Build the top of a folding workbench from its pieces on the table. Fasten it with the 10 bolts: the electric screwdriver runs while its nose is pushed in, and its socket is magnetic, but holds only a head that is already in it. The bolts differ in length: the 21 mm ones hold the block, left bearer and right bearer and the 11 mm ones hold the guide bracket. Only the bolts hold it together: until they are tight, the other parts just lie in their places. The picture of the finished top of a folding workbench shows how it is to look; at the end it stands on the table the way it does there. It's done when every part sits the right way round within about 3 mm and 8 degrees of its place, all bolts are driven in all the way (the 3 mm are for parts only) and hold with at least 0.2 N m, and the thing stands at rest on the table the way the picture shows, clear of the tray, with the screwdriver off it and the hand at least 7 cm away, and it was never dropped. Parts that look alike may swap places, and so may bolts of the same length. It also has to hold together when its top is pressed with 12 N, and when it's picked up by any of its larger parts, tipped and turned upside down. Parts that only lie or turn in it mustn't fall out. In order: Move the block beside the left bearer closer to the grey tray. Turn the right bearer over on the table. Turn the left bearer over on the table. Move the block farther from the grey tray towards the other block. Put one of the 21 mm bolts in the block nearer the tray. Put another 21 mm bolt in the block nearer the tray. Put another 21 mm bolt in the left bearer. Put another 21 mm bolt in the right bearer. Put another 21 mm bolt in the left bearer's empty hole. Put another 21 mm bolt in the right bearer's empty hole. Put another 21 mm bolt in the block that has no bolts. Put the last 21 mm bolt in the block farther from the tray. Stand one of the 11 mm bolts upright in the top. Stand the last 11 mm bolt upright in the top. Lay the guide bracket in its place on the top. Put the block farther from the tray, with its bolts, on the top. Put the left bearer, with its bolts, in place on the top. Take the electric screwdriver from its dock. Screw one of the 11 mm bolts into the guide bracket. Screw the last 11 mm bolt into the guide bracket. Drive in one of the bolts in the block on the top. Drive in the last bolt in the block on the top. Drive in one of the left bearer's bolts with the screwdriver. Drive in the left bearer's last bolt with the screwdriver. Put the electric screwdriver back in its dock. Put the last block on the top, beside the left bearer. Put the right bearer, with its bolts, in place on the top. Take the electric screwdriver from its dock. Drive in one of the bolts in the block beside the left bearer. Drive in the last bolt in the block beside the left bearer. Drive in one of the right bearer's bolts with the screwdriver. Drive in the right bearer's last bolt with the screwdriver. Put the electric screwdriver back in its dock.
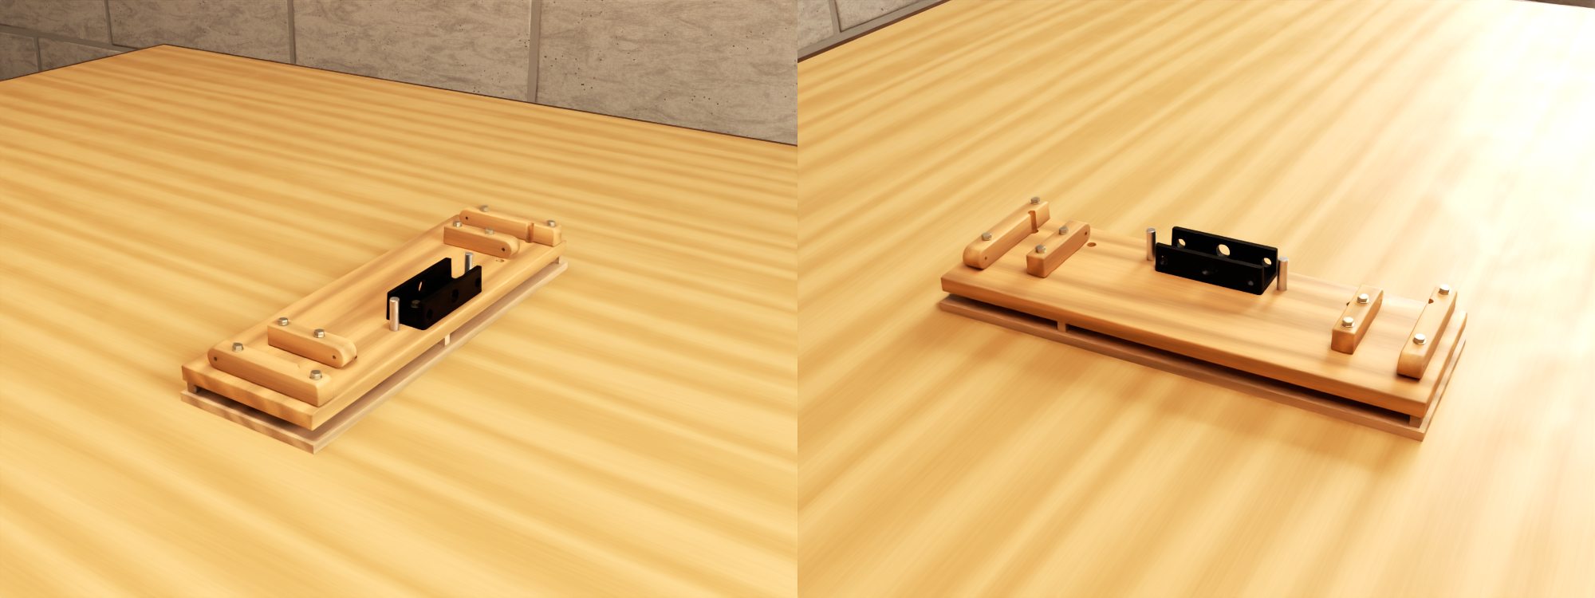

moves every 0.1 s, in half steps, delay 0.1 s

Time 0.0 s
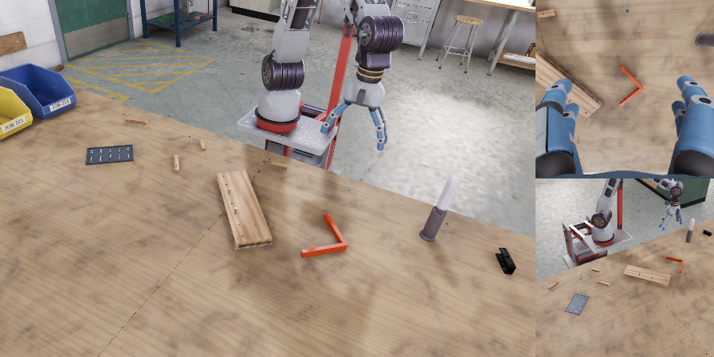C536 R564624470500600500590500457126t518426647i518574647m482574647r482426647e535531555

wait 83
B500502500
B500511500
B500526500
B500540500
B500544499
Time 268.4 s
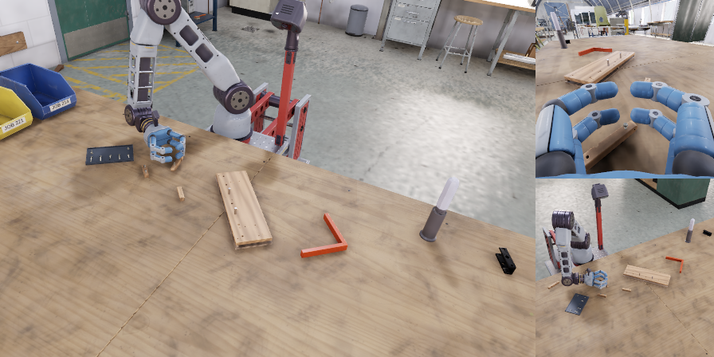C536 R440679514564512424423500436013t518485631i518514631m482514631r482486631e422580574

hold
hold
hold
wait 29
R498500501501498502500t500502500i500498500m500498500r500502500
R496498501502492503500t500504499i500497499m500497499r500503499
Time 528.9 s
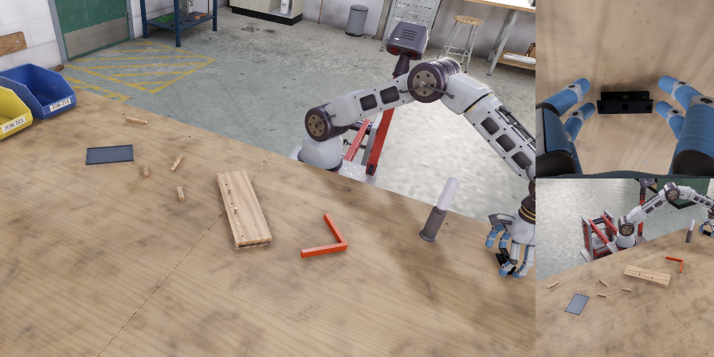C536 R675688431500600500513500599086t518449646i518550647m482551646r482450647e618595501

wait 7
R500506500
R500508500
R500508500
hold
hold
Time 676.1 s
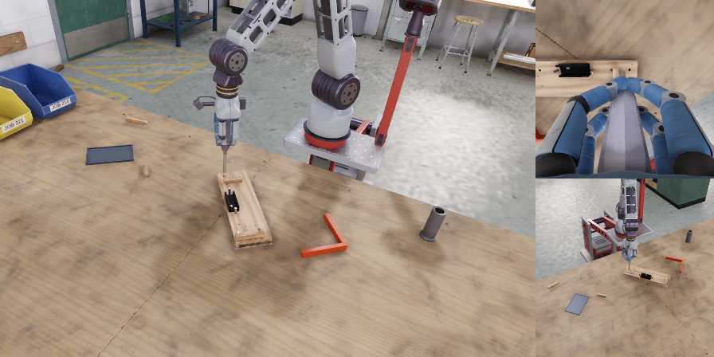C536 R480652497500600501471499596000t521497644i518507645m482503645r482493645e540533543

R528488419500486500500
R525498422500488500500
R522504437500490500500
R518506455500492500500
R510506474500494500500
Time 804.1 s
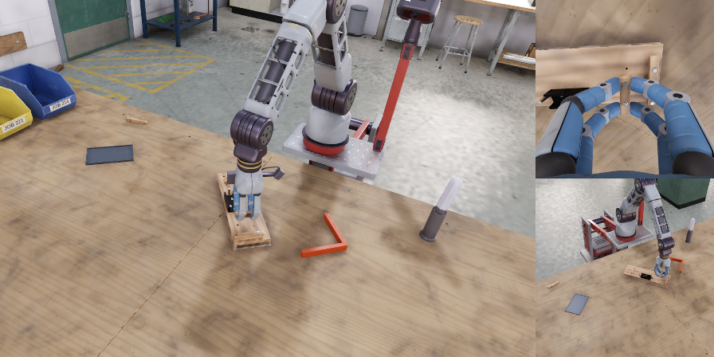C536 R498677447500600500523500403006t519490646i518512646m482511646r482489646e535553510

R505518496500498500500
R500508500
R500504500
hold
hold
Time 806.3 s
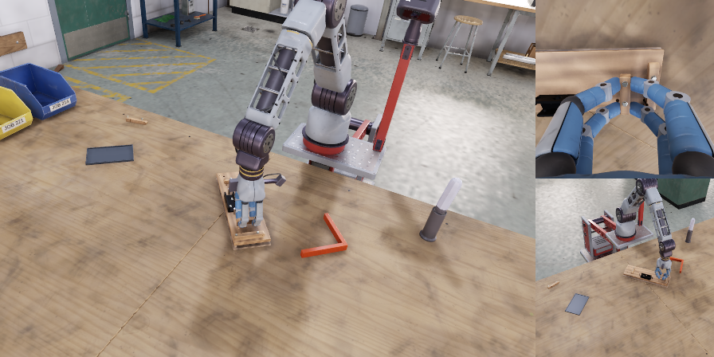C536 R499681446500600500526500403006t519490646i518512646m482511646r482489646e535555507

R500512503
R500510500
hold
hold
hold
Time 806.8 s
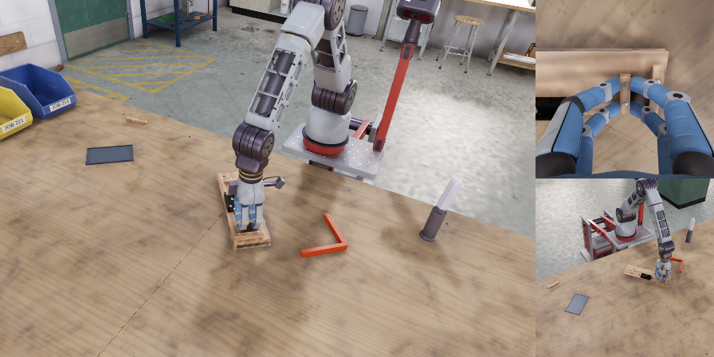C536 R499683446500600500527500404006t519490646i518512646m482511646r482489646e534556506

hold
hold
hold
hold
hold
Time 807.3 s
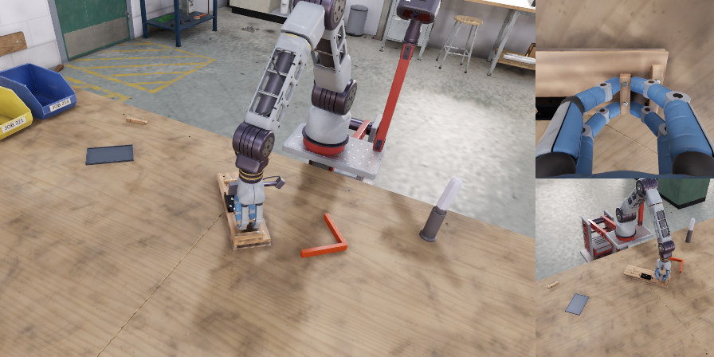C536 R499683446500600500527500404006t519490646i518512646m482511646r482489646e534556506

hold
hold
hold
hold
hold
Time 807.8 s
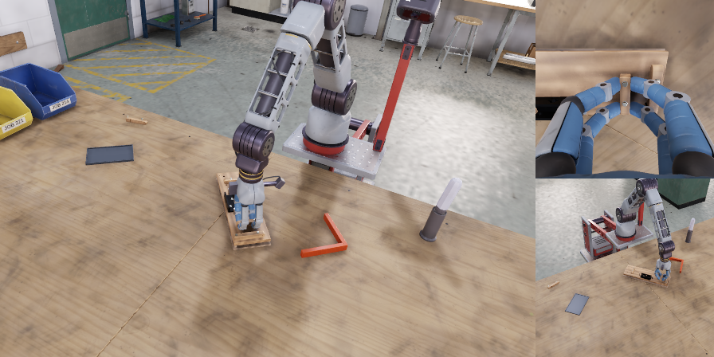C536 R499683446500600500527500404006t519490646i518512646m482511646r482489646e534556506

hold
R498500501
R498506501
R498514501e501514502
R500514500
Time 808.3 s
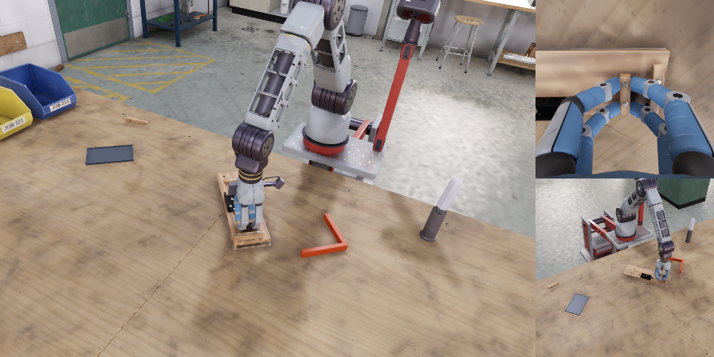C536 R499684446500600500527500404006t519490646i518512646m482511646r482489646e534556506

hold
Rr500507497
hold
hold
hold
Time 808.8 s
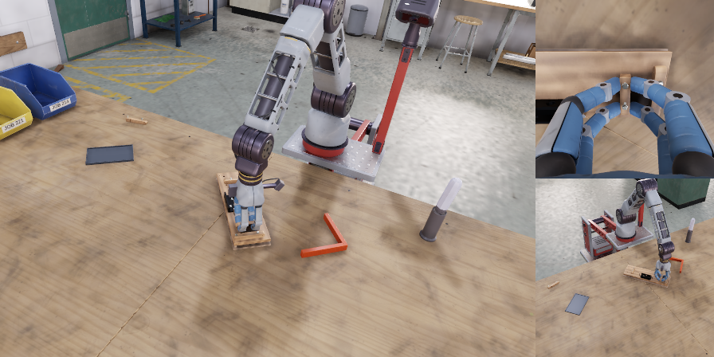C536 R499685446500600500527500404006t519490646i518512645m482511646r482489646e534558506

hold
hold
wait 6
Rt500503499i500496499m500496499r500504499
Rt500501500i500499500m500499500r500501500
Rt500499500i500501500m500501500r500499500
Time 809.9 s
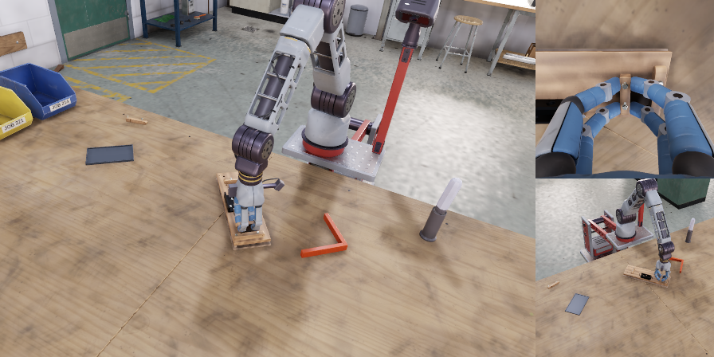C536 R499685446500600500527500404007t519490646i518512646m482511646r482489646e534558506

Rt500499500
Rt500499500i500501500m500501500r500499500
Rt500498500i500501500m500502500r500499500
Rt500496500i500504500m500504500r500496500
Rt500495500m500504500
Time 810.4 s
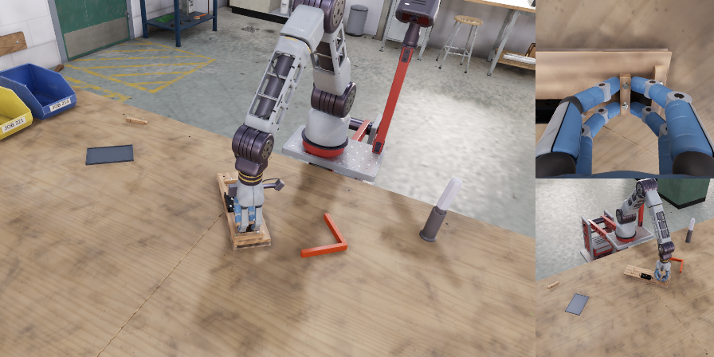C536 R499685446500600500527500404011t519488646i518514646m482513646r482487646e534558506

Ri500504500m500504500r500496500
Rt500497500i500503500m500503500r500497500
hold
Rr500498500
Rt500497501i500504501m500503501r500497501
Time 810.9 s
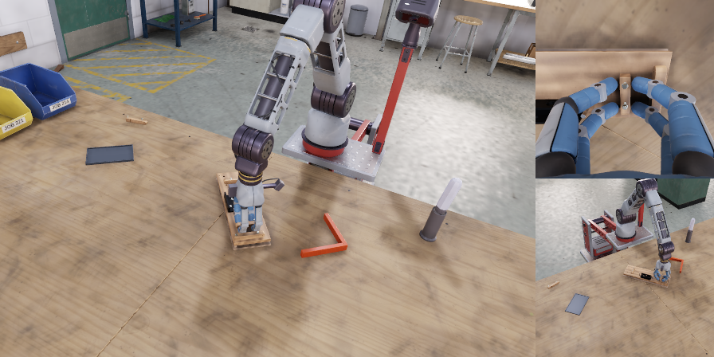C536 R499685446500600500527500404017t519484645i518517645m482517645r482483645e534558506

Rt500501500i500498500m500497500r500503500
Rt500504499i500493498m500492498r500508498
hold
R500500500t500504499r500506498
R500496500t500496502i500505502m500505502r500495502
R499492498t500495502i500506503m500506502r500494502
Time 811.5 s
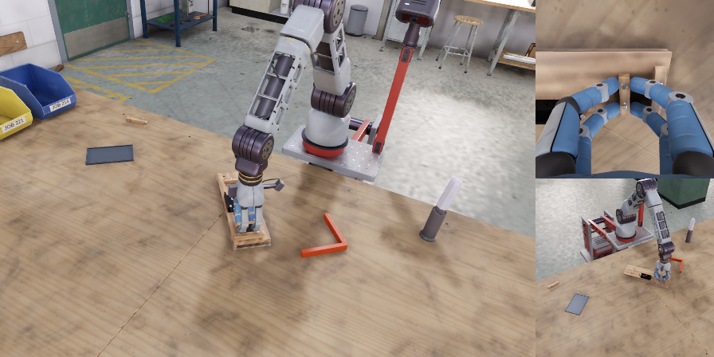C536 R499685446500600500527500404011t519487645i518513644m482513645r482487645e534558506

R500502500t500495502i500506503m500507502r500494502
Rt500498501i500502501m500503501r500498501
Rm500501500
Rt500501500i500499500m500499500r500501500
hold
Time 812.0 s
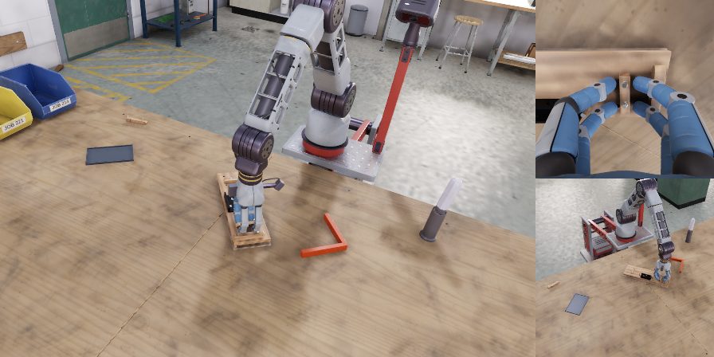C536 R499685446500600500527500404020t519482647i518518647m482518647r482482647e534558507

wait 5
Rt500500499i500498499r500501500
hold
hold
Ri500499500
Rt500500501i500501501
Rr500502500
Ri500501500
hold
Rr500501499
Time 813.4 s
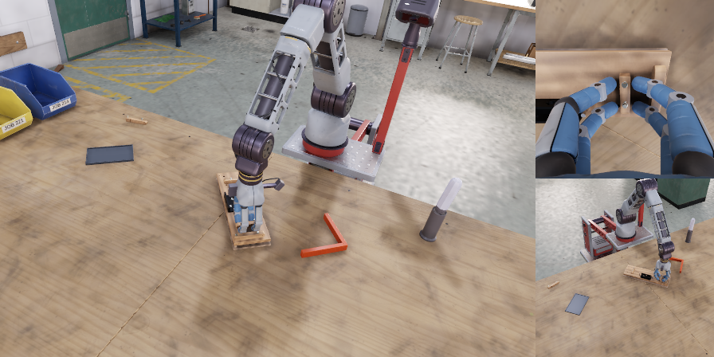C536 R499685446500600500527500404019t519483647i518517646m482517647r482484646e534558507

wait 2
Rr500499500
Rr500499501
hold
Rt500500499
hold
Rm500501500
hold
R500502500t500497501i500503500m500503500r500497500
R500496500m500504500r500496500
R497488502
R486480514500502500500m500502500r500498500
R471478531m500499500
R450482547500504500500m500499500r500501500
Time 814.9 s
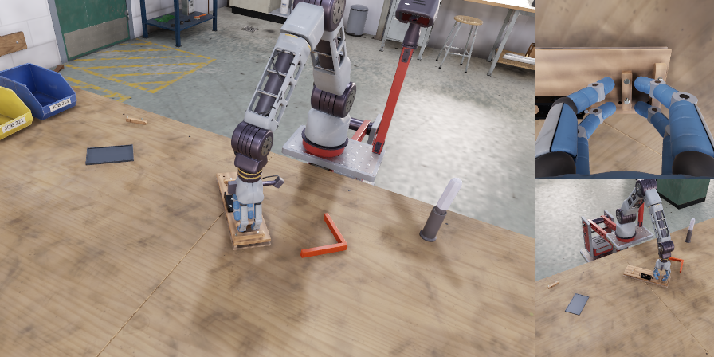C536 R497682448500600500526500403025t519480647i518520646m482521647r482479647e534556510

R433488558500506500500i500498500
R424492568500508500500
R421490571500508500500
R420490573500508500500
R419492572501508502500
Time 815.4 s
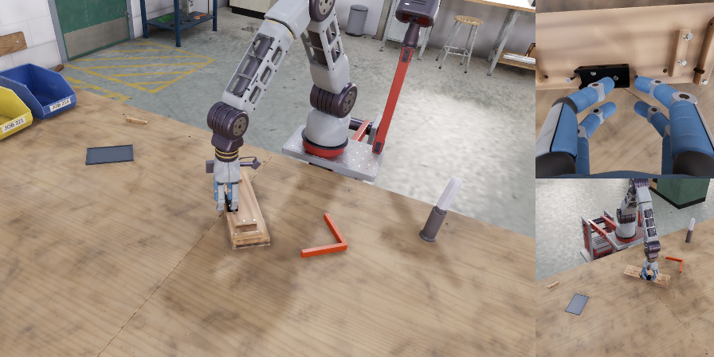C536 R481679463500600499521499402025t519480647i518520647m482520647r482480647e527554518

R419492569503508500500
R421492565503506500500
R418494565500506500500
R417492566500508500500
R418492570501508502500
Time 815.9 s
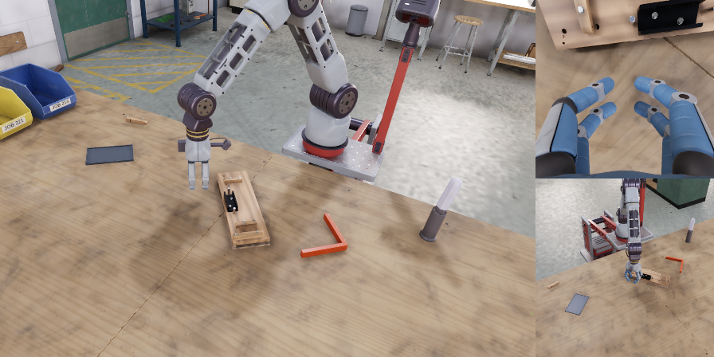C536 R460677481500600500514500401025t519480647i518520647m482520647r482480647e518554526

R418490570501508502500
R418490570501508502500
R419490569500508500500
R423490571500508500500
R427496576501508502500
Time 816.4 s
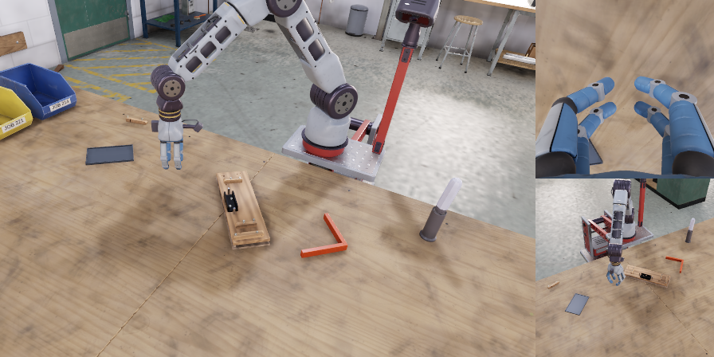C536 R439674500500600500507500400025t519480647i518520647m482520647r482480647e508558535

R433500583501508502500
R438506590501508502500
R442508594500508500500
R445506595500508500500
R449510597501508502500
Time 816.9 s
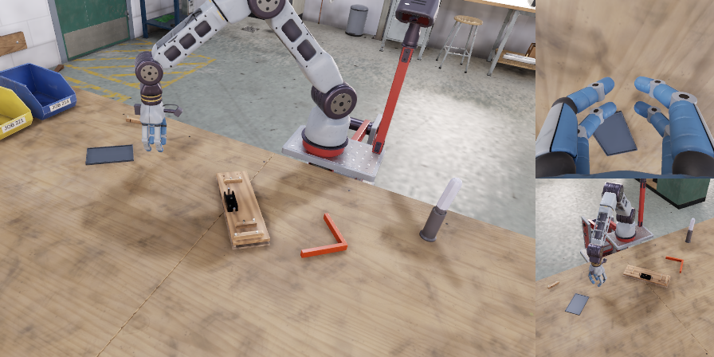C536 R422675523500600500500500400025t519480647i518520647m482520647r482480647e499562545

R453514598501508502500
R453514598500508500500
R453514598500508500500
R453512598501508502500
R454512600501508502500
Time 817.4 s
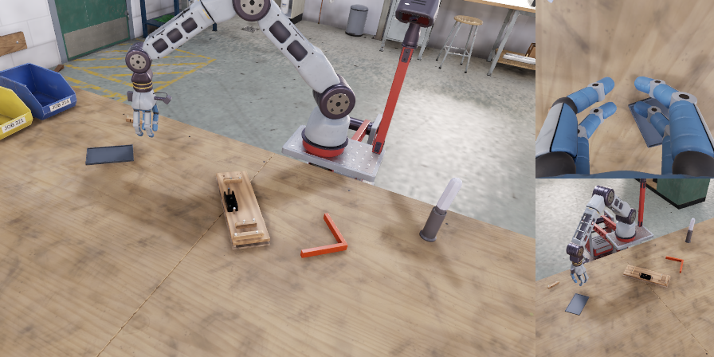C536 R409678549501600499492499400025t519480647i518520647m482520647r482480647e490568557

R455510597500508500500
R453510596500508500500
R452510591503510500500
R455512584503508500500
R461514569500506500500
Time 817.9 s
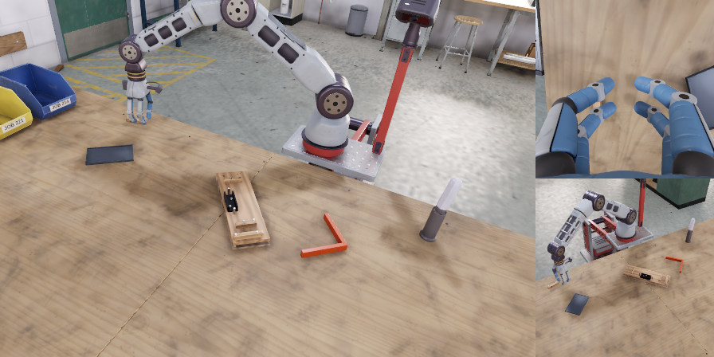C536 R397680574501600500485500401025t519480647i518520647m482520647r482480647e482577570

R470516552500504500500
R482516529501504502500
R493512513
hold
hold
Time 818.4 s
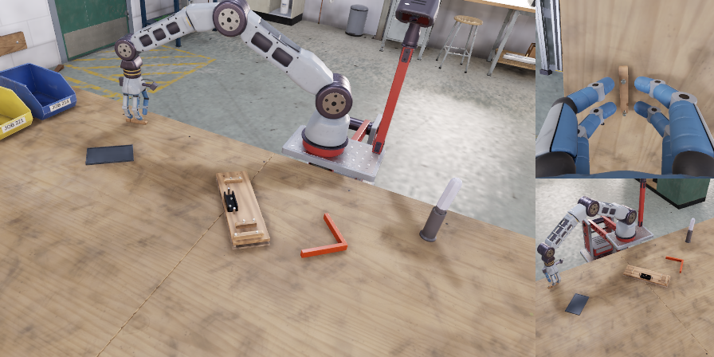C536 R391684586500600500481500402025t519480647i518520647m482520647r482480647e477585576

R500500500
hold
hold
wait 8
R500506500
R500512500
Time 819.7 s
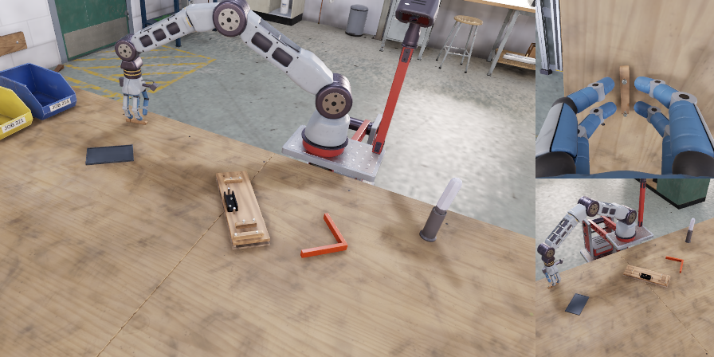C536 R391684586500600500481500402025t519480647i518520647m482520647r482480647e477585576

R502520499
R502524499
R502524499
R500516500
R500508500
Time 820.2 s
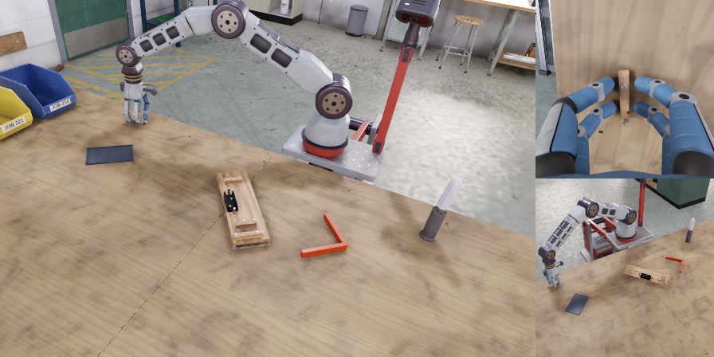C536 R391689586500600500481500402025t519480647i518520647m482520647r482480647e476587576

R500504500
hold
hold
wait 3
R498504501
R498506501
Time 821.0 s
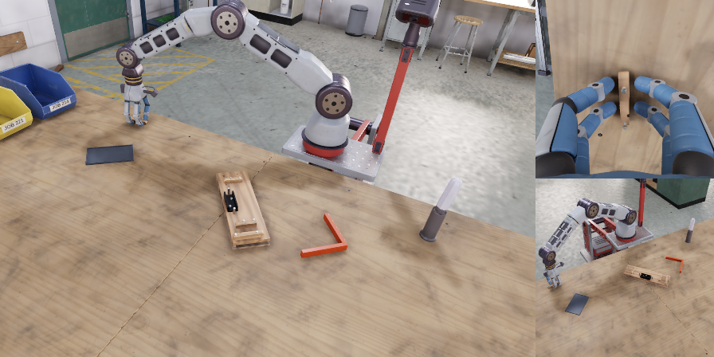C536 R391690586500600500481500402025t519480647i518520647m482520647r482480647e476588576

R500506500
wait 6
Rt500503500i500497500m500498500r500502500
Rt500506500i500495500m500495500r500505500
hold
Rt500506500i500495500m500495500r500505500
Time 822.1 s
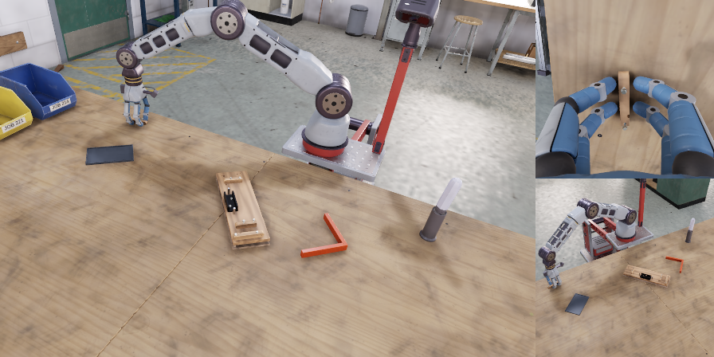C536 R391691586500600500481500402019t519483647i518518647m482518647r482483647e476588576

Rt500506500i500495500m500495500r500505500
Ri500495500m500495500r500505500
Rt500502500i500497500m500498500r500502500
Rt500504498i500494498m500495498r500505498
Rt500507497i500490496m500491496r500509496
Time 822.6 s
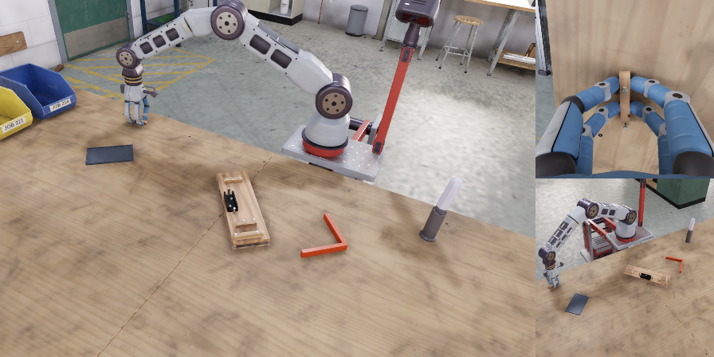C536 R391691586500600500481500402011t519487648i518514647m482513647r482487647e476588576

Ri500491496
hold
Rt500506497
hold
hold
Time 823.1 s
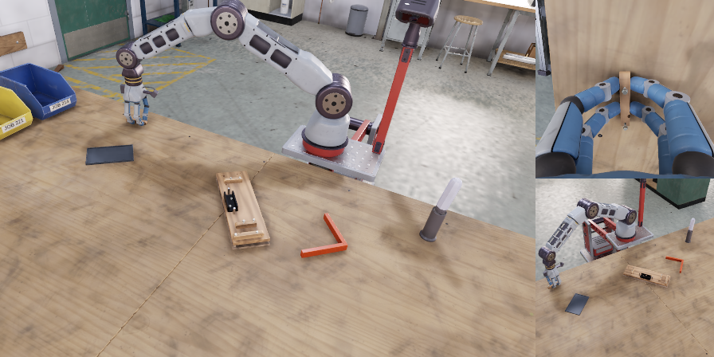C536 R391691586500600500481500402009t519488647i518513646m482512646r482488646e476588576

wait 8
R500502500
R500496500
R501486502
R500468500
R502456499
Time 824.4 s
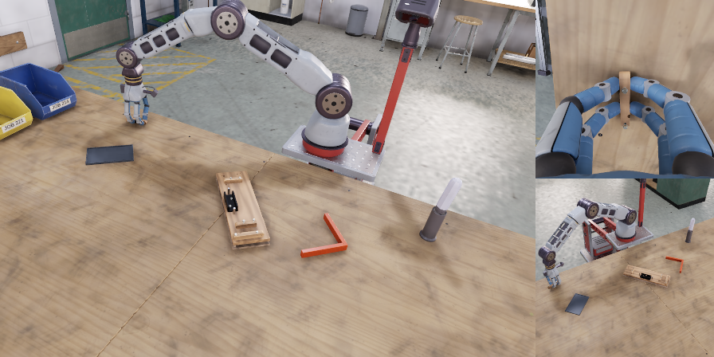C536 R391690586500600500481500402009t519488646i518513646m482512646r482488646e476588576

R505452493t500506498
R513456487500498500500
R526468475500496500500
R535478467500494500500
R543486464500494500500
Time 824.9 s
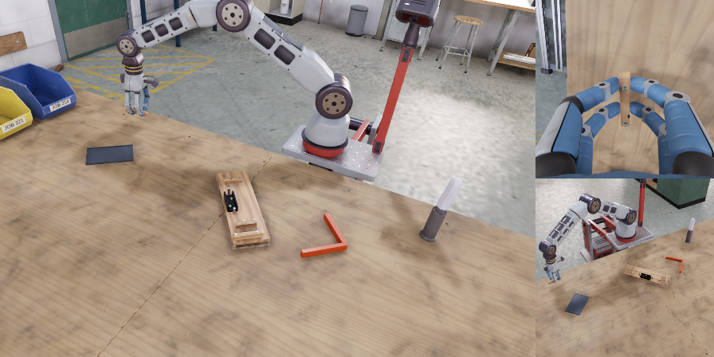C536 R394679584500600500482500402009t519488647i518513646m482512646r482488646e481580574

R546488461499494498500
R549488462499494498500
R550490463500494500500
R550490463500494500500
R547492463502494499500
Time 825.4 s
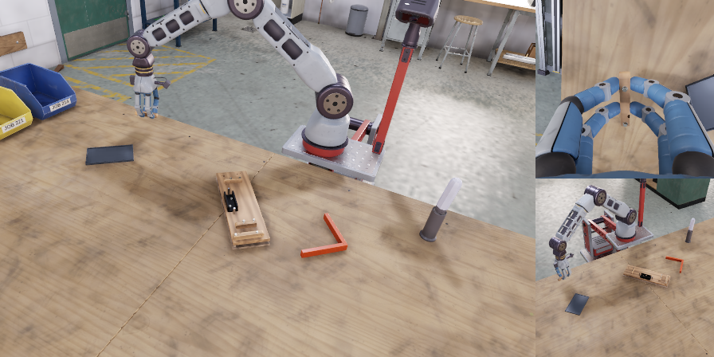C536 R406676574500600500488500401009t519488647i518513646m482512646r482488646e489569569

R544492462500494497500
R545492460499494498500
R546490461500494500500
R547490460500494500500
R549488462499494498500
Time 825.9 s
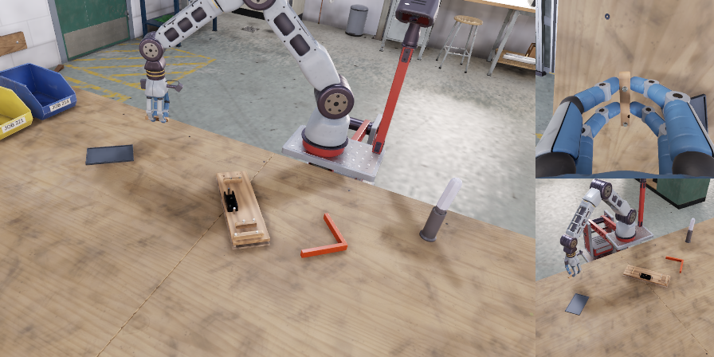C536 R418674563500600501493500400009t519488647i518513646m482512646r482488646e498560564

R549488462499494498500
R547488460500494500500
R547490460500494500500
R547490460500492500500
R547492463499492498500
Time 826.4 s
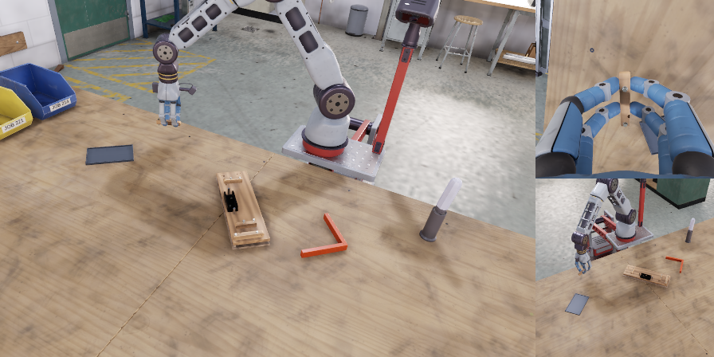C536 R430671553500600500499500400009t519488647i518513646m482512646r482488646e507553559

R546496461499494498500
R546500461500494500500
R549502462500494500500
R549504462499494498500
R547504460499494498500
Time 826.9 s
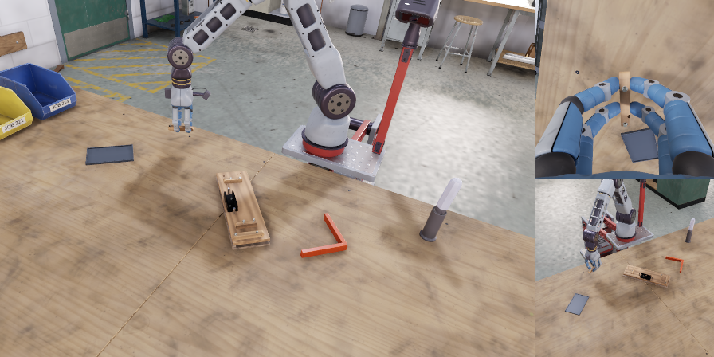C536 R443670542500600500505500400009t519488647i518513646m482512646r482488646e516548555

R546504458500494500500
R547504460500494500500
R549508462499494498500
R549506462499494498500
R550504460500494500500
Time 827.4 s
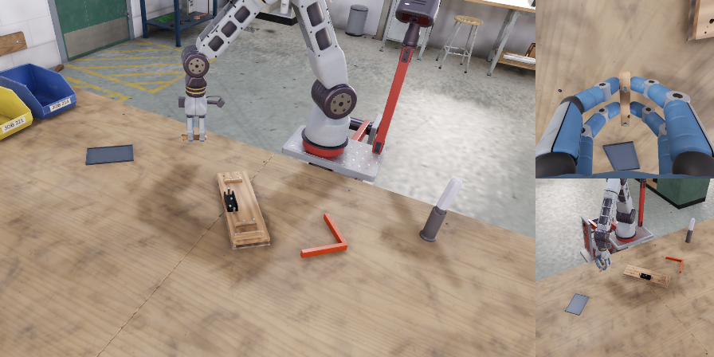C536 R455671532500600500510500401009t519488647i518513646m482512646r482488646e522545551

R550502460500494500500
R547500460500494500500
R546502458499494498500t500506498m500493497
R546506458499492498500i500492497
R546508458500492500500
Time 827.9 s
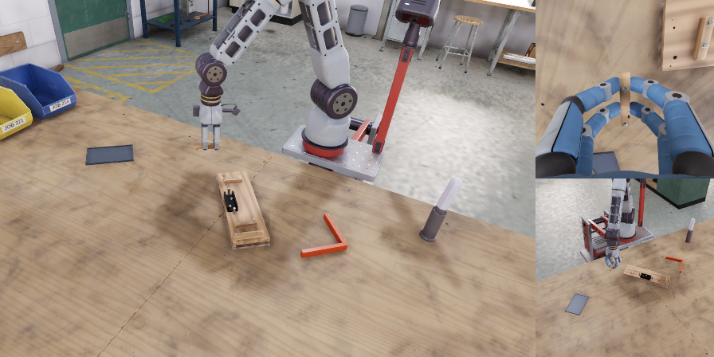C536 R469672519500600500517500401006t519490646i518512646m482511646r482489646e530543547

R546508458500494500500r500508497
R546506461499494498500
R544508465499494498500
R541512468500494500500
R535516470500496500500r500507497
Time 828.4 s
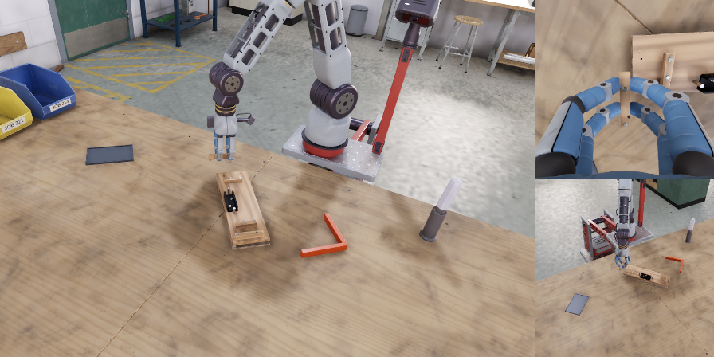C536 R480674510500600500522500402006t519490646i518512646m482511646r482489646e534542544

R525520477499496498500
R517524486
R508522494
R504516499
R500508500
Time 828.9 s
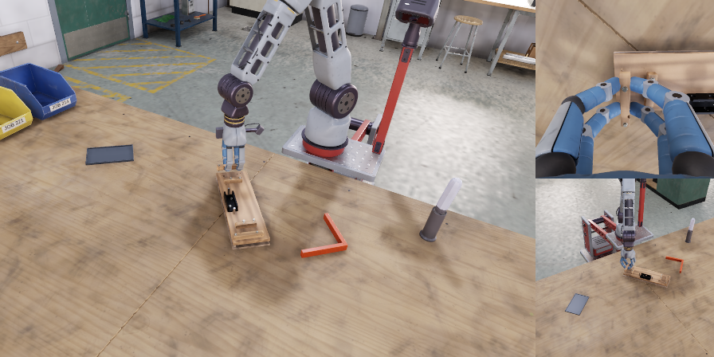C536 R486679505501600500525500403006t519490646i518512646m482511646r482489646e533543540

hold
hold
hold
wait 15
R501504502
R502508503
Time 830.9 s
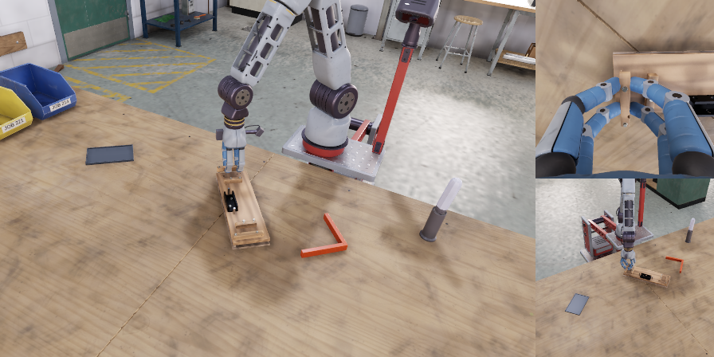C536 R486680505501600500525500403006t519490646i518512646m482511646r482489646e533543539

R502512503
R501512502
R500512500
R500508500
Rt500506497
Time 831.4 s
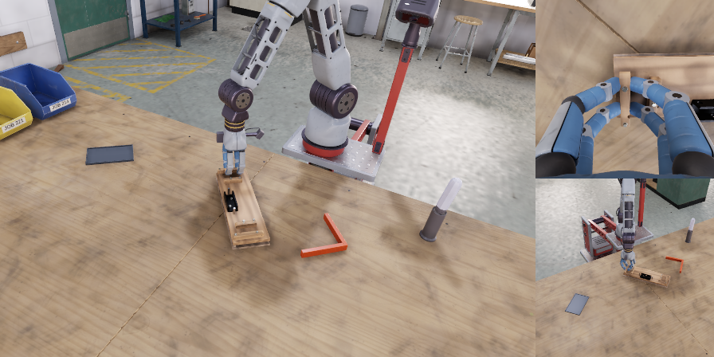C536 R486683505501600500525500403006t519490646i518512646m482511646r482489646e531544538

hold
hold
hold
Rm500493498
hold
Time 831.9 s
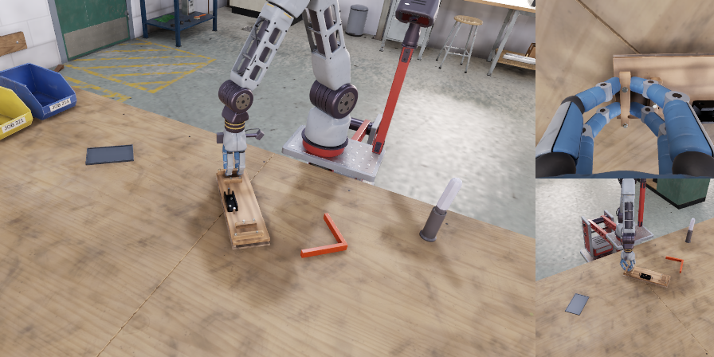C536 R486684505501600500525500403006t519490646i518512646m482511646r482489646e531544538

hold
hold
Rm500493497
Rt500505498
hold
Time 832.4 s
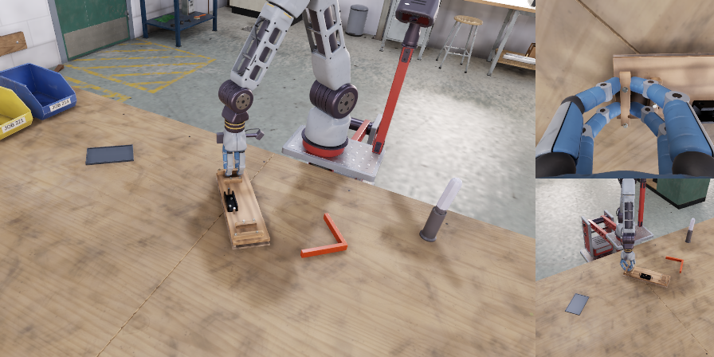C536 R486684505501600500525500403006t519490646i518512646m482511646r482489646e531544538

hold
hold
hold
Re505506503
R498506501
R498510501e504514502
